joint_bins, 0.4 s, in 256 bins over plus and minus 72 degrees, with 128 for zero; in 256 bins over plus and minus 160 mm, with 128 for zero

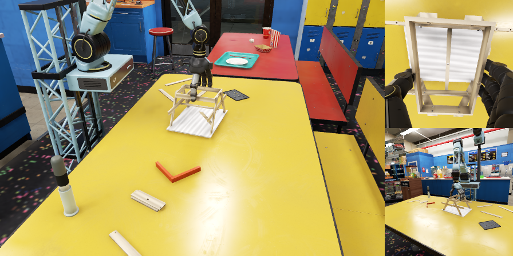R joints 8 25 13 126 -11 30 -64, 567 30 166, -1 0 -100, 22 98 0, 127, tips 0 -79 176, 30 72 178, 0 72 178, -30 72 178. Torso joints 505. Base. Camera 729 -1325 729, -13 86 -49, 99 14 -1

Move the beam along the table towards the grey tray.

128 129 128 128 128 127 128 187 128 128 128 128 128 128 128 128 128 128 128 128 128 128 128 128
